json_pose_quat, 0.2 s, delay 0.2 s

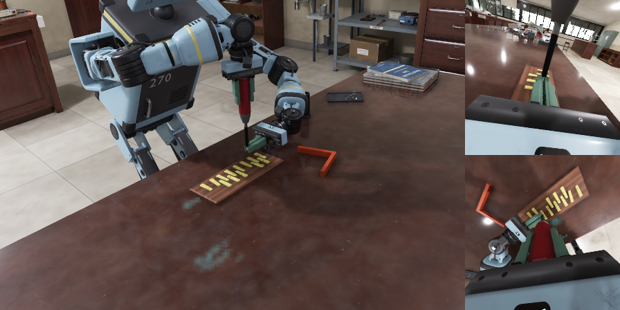R 554 -54 251, 0 -1 -100, -35 -94 1, 33. L 551 -45 79, 0 -100 -7, -100 0 0, 3. Base. Camera 1437 -889 731, -66 58 -48, 69 72 -8
{"right": {"position": [0.554, -0.054, 0.251], "rotation": [0.005, 0.984, -0.177, 0.001], "gripper": 0.033}, "left": {"position": [0.551, -0.045, 0.079], "rotation": [0.482, 0.518, -0.518, 0.481], "gripper": 0.003}, "base": [0.000, 0.000, 0.000]}

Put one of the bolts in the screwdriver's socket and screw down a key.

{"right": {"position": [0.553, -0.054, 0.249], "rotation": [0.004, 0.984, -0.178, -0.002], "gripper": 0.000}, "left": {"rotation": [0.481, 0.519, -0.518, 0.480], "gripper": 0.018}}
